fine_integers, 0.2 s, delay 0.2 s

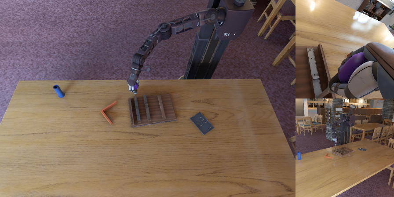R 428 -658 179, 10 11 -99, 80 -60 1, 20, tips 14 22 104, 19 54 104, 4 56 104, -8 36 47, -18 35 43. Base. Camera 1120 -623 1180, -52 4 -85, 4 100 2
42793,-65799,17865,-27495,-13802,-2186,2037,1436,2192,10419,1906,5373,10436,442,5605,10387,-808,3597,4709,-1821,3520,4251,0,0,0

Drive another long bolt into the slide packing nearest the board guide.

42745,-65777,16464,-27372,-13712,-2036,533,1553,5091,9219,1753,4175,10044,436,4291,9976,-818,3533,4765,-1771,3441,4327,4,-20,0
